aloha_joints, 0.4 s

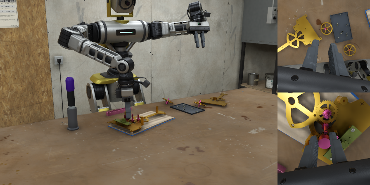R joints 90 33 -112 76 -83 66 -26, 528 -196 51, 2 4 -100, 92 -39 0, 22. L joints 103 79 -76 126 -86 89 34, 395 290 307, 41 -11 -90, -26 -97 0, 20. Torso joints 376. Base. Camera 1568 -701 450, -85 46 -25, 47 88 -1
[1.805, 1.373, -1.333, 2.198, -1.496, 1.551, 0.587, 0.18, 1.570, 0.579, -1.953, 1.323, -1.451, 1.159, -0.453, 0.20, 0.376, 0.000, 0.000, 0.000]

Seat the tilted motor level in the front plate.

[1.806, 1.373, -1.332, 2.198, -1.496, 1.551, 0.587, 0.18, 1.569, 0.445, -1.985, 1.184, -1.432, 1.306, -0.454, 0.00, 0.376, 0.000, 0.000, 0.000]
